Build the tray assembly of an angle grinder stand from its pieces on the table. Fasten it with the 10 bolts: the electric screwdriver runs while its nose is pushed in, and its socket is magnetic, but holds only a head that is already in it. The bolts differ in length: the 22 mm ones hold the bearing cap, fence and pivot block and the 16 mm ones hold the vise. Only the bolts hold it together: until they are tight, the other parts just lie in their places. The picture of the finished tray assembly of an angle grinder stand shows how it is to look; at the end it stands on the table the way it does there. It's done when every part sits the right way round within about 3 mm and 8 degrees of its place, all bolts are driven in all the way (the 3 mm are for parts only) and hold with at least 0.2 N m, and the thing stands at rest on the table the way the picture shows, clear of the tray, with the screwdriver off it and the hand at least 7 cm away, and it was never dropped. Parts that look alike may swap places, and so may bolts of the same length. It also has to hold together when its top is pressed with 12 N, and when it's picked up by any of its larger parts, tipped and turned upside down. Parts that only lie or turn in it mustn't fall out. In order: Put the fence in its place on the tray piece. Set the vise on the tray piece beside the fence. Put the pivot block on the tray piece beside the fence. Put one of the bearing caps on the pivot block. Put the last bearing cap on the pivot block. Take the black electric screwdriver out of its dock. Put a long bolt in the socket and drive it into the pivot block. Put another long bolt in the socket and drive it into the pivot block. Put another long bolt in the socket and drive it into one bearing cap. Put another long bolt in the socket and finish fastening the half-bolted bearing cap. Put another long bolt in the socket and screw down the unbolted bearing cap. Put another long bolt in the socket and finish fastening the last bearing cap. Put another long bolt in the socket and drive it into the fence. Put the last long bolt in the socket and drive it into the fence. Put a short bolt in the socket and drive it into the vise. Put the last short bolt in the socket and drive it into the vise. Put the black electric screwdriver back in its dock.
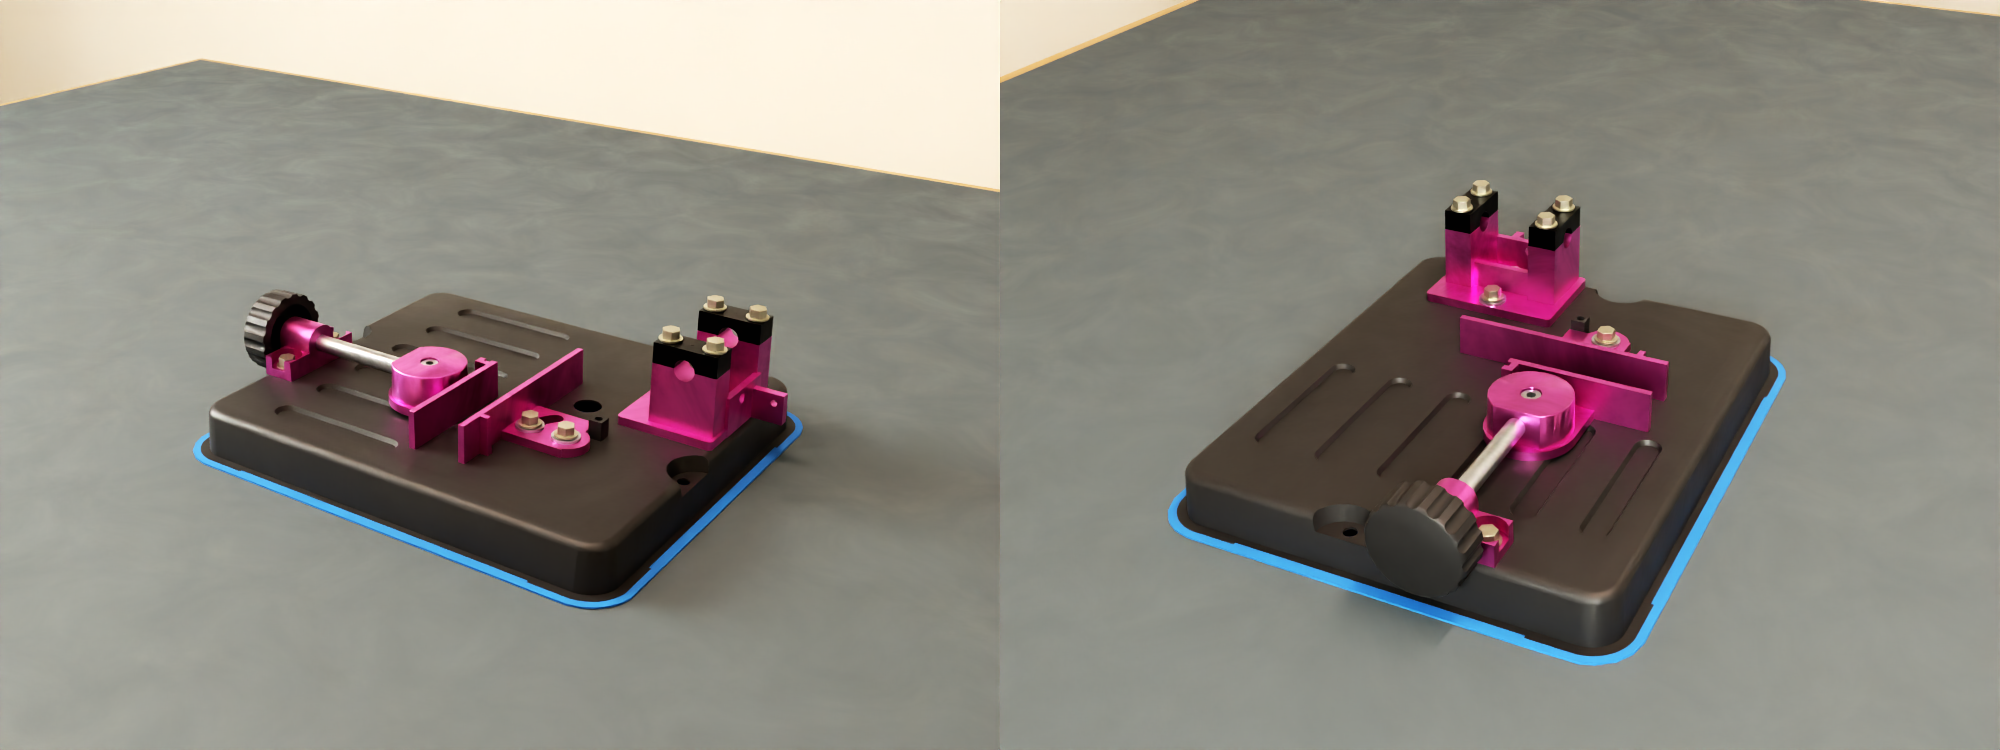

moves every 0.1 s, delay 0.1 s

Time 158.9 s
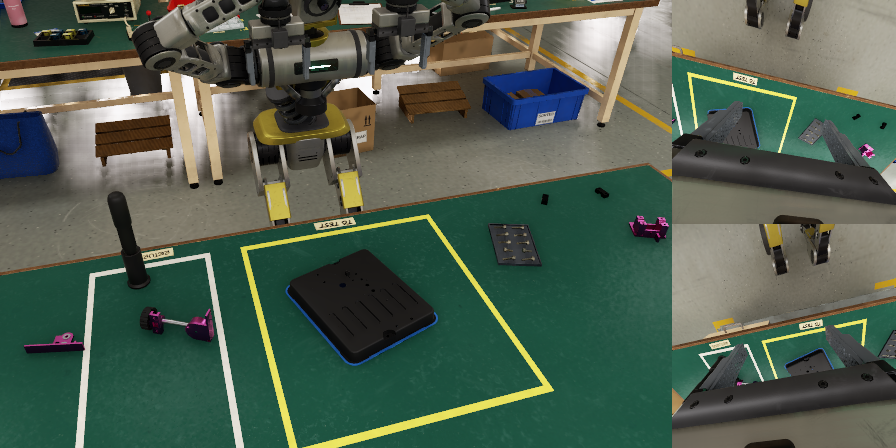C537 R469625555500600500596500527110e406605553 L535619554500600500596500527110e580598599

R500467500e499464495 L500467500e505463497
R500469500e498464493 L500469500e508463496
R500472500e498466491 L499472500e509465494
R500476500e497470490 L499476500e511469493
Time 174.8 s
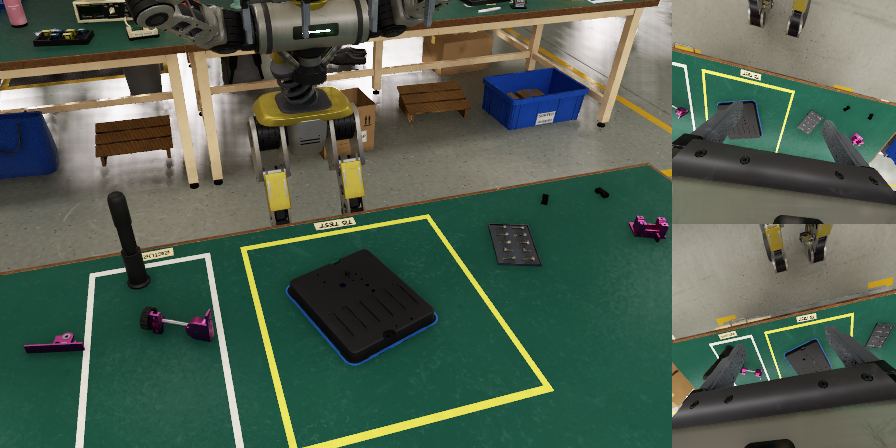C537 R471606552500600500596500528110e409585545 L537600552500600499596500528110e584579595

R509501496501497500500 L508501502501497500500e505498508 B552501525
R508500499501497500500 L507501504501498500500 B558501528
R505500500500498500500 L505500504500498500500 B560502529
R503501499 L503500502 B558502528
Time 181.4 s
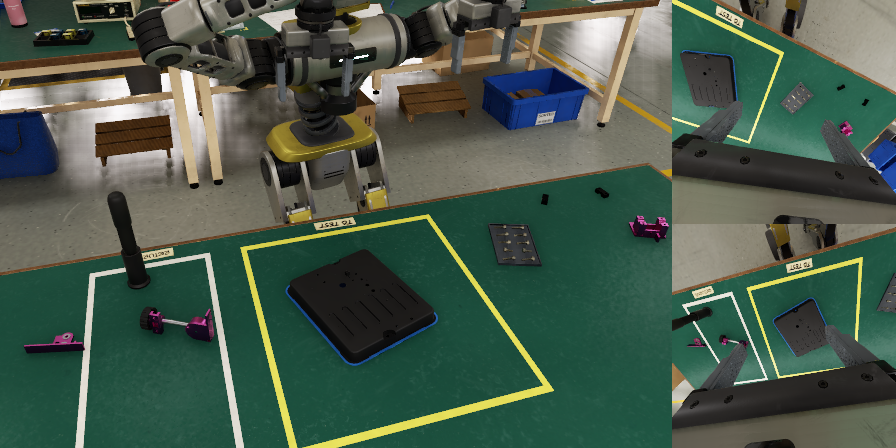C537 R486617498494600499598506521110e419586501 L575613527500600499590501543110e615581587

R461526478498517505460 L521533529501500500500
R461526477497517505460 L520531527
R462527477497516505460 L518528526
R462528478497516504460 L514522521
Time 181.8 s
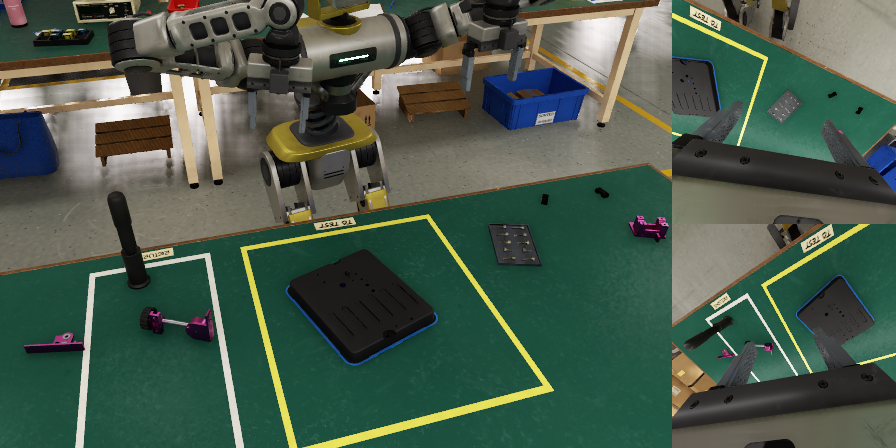C537 R469629488488599499599512496057e407595505 L583627539500600499590501543110e623592599

R461528479497517505471 L510516514
R460528479497517505500 L505509507
R460527478496516504500 L502503502
R460527478496516504500
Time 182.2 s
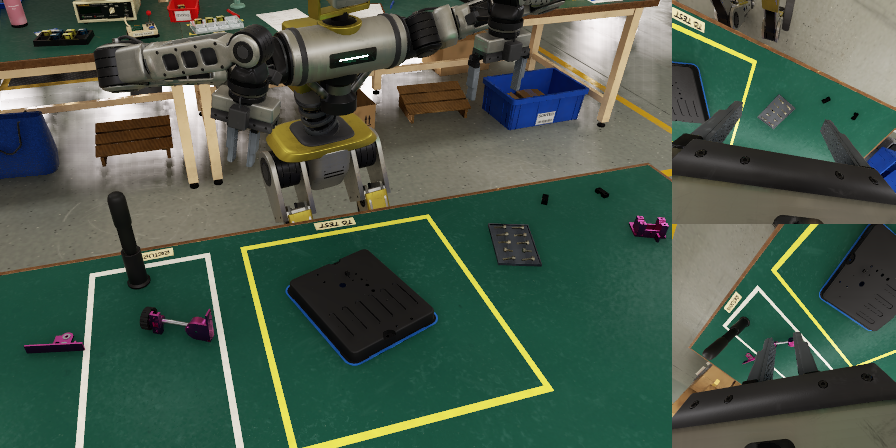C537 R452641479481598499594518471026e398607510 L587633545500600500590500543110e625596604

R461526478496516505500
R462527477495516505500
R462527476495516504500
R461527476495516504500
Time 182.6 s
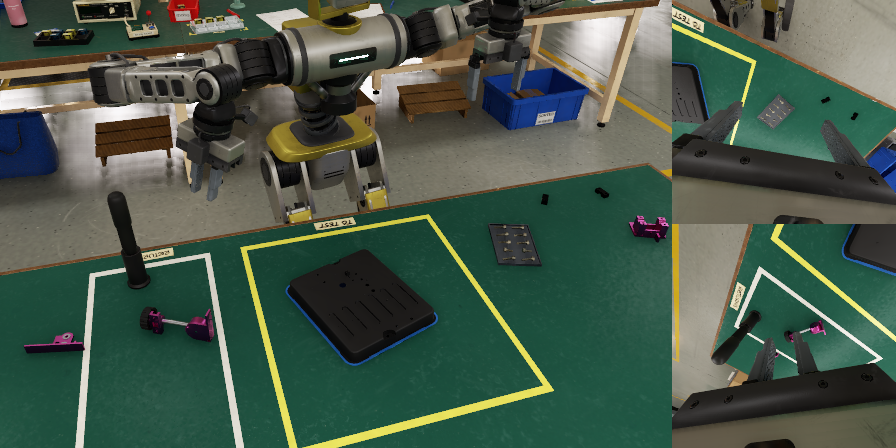C537 R435653470474597499583521448026e393615515 L587633545500600500590500543110e625596604

R461527475494516505500
R460527476494516505500
R459528477494516504500
R460527477493515504500
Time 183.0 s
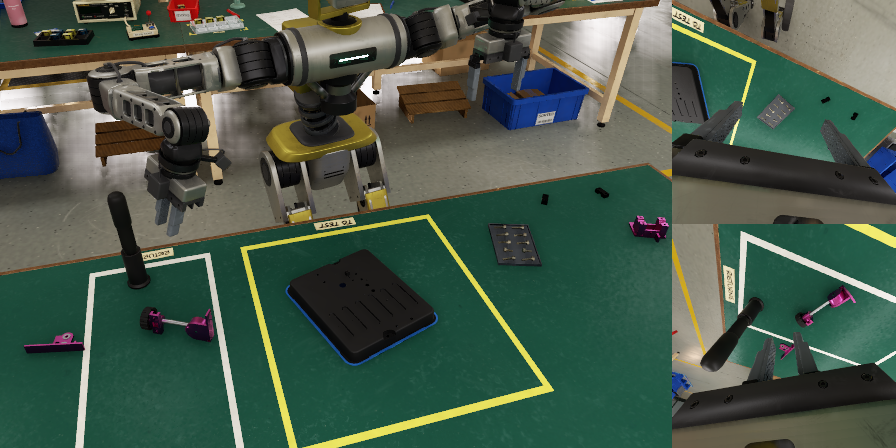C537 R417665460468595499566522428026e391619518 L587633545500600500590500543110e625596604

R460526476493515504500
R460526476493516504500
R459526476492515504500
R460526476492515504500
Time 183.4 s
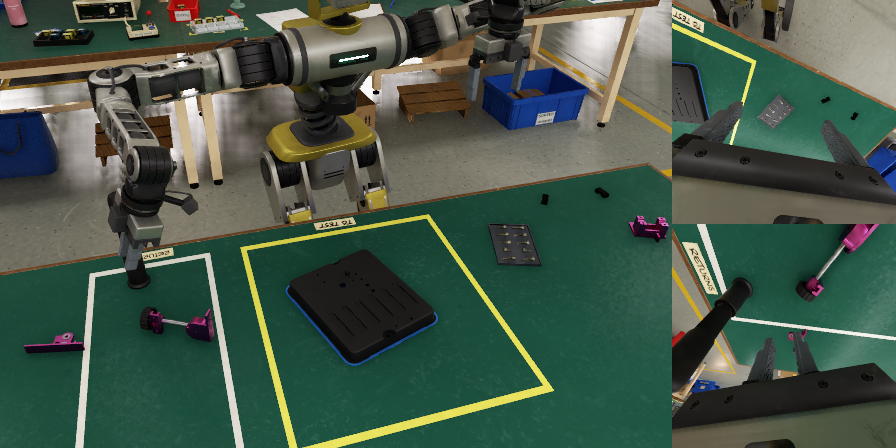C537 R399677451462592499546518413026e391619517 L587633545500600500590500543110e625596604

R462526476492515504500
R463527475491515504500 L500500500
R463528476491514504500
R466526477492513504500
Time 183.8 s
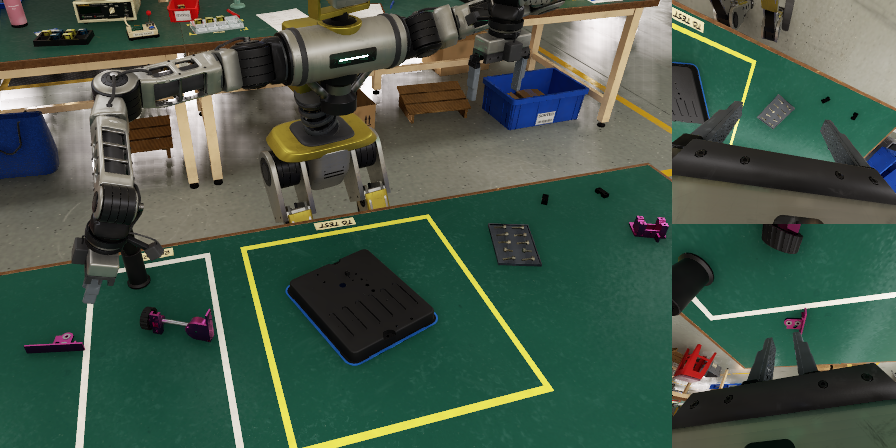C537 R382689441455589498524510403026e396620510 L587633545500600500590500543110e625596604

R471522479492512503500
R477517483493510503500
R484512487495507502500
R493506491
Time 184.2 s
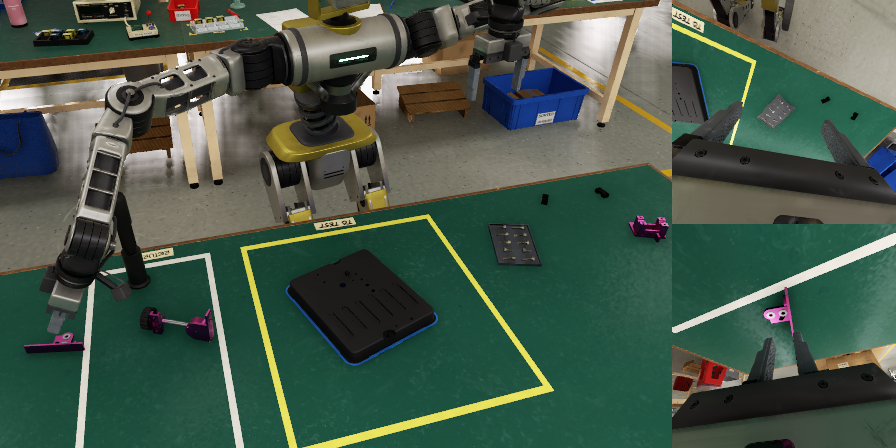C537 R369697434450587498507502400026e404624501 L587633545500600500590500543110e625596604

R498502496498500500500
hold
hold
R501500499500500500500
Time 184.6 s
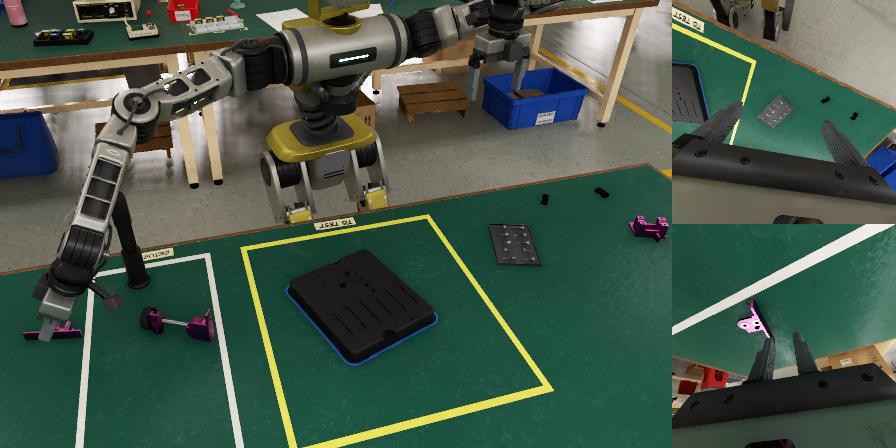C537 R368698433450587497506500400026e405624501 L587633545500600500590500543110e625596604

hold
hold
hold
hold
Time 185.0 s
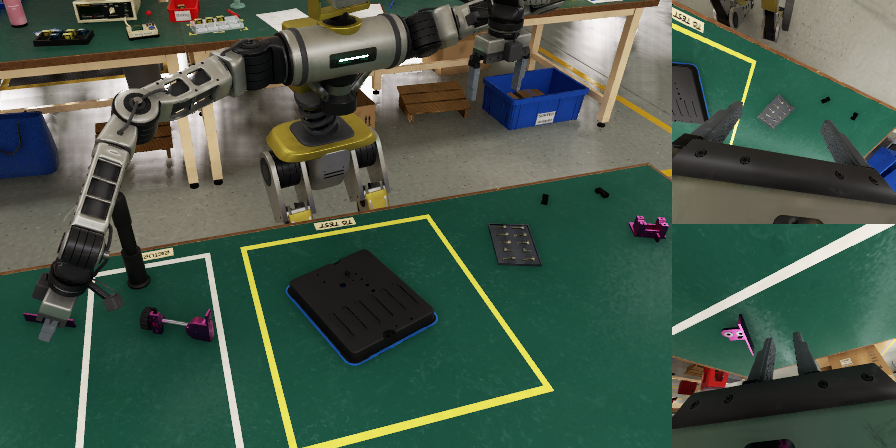C537 R368698433450586497506500400026e405624501 L587633545500600500590500543110e625596604

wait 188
R500500502500501498500
R498499507499503493500
R496499514499505487500
R495499520499508481500
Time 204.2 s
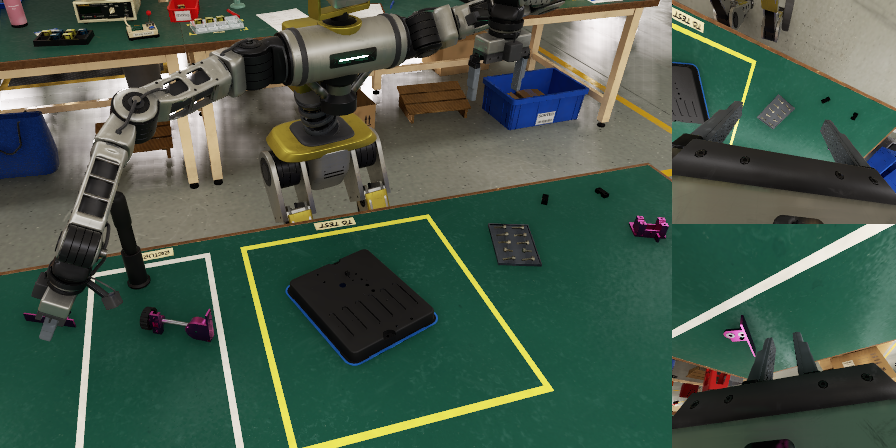C537 R367698435456590497503498400026e402623504 L587633545500600500590500543110e625596604

R495499524499510478500
R495498527499511477500
R496497525499509479500
R496497519500507483500
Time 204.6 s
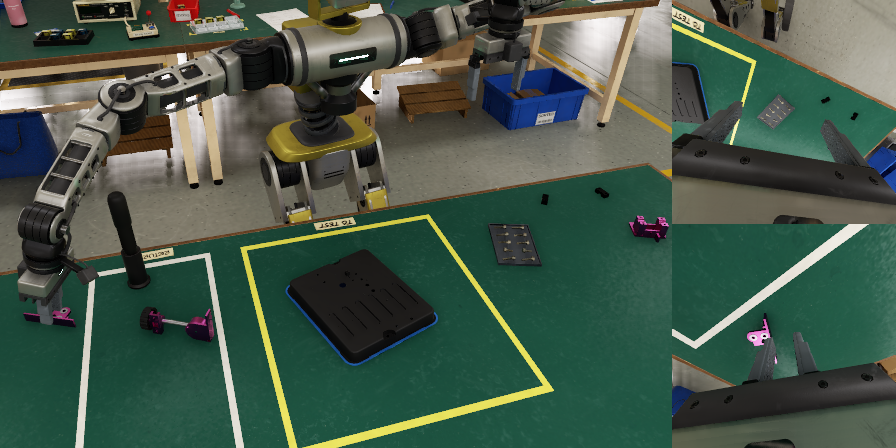C537 R365697445486599500487498401026e394623512 L587633545500600500590500543110e625596604

R497498511500505489500
R499499504
hold
hold
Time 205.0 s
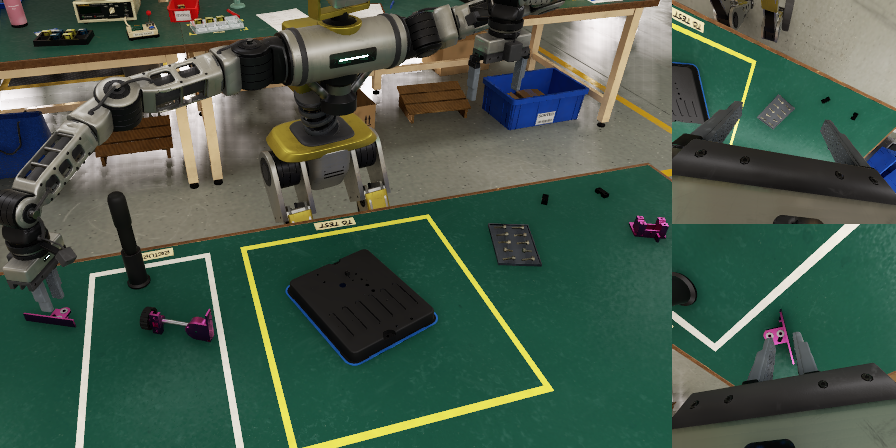C537 R364697450500600500482499402026e394623513 L587633545500600500590500543110e625596604

hold
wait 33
R500501500
R500506500
R500512499
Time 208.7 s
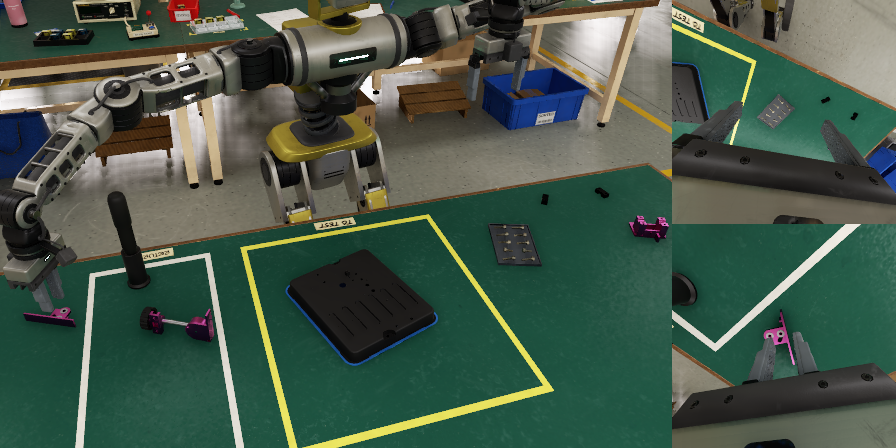C537 R365698450499600500481500402026e394623513 L587633545500600500590500543110e625596604

R501517498
R501519498
R500518498
R500516499
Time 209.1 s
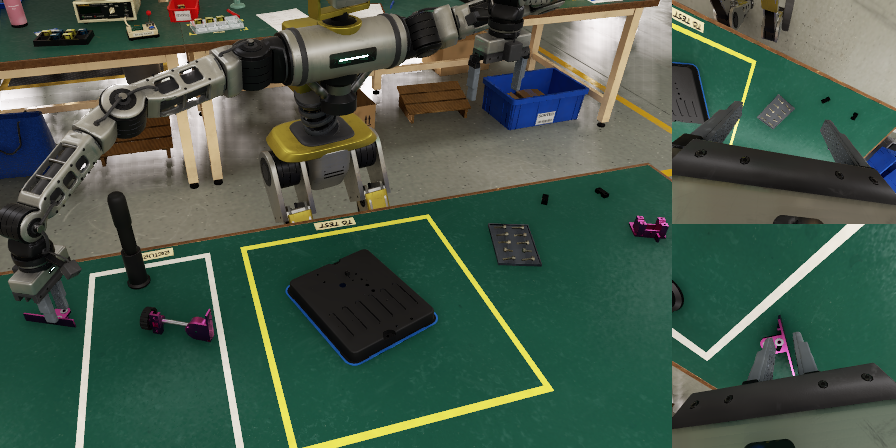C537 R365705449499600500482500402026e397627509 L587633545500600500590500543110e625596604

R501512500
R501507501
R500503501
hold
